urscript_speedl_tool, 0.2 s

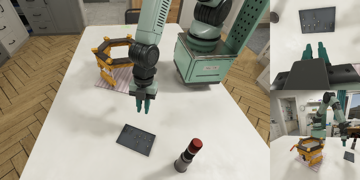R 29 452 334, 2 98 -20, -95 8 29, 20. Camera 584, -1 72 70, 100 1 0

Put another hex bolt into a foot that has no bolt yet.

speedl(in_tool([0.110, -0.056, 0.178, -0.11, -0.45, 0.15]), a=5)
rq_move(201)
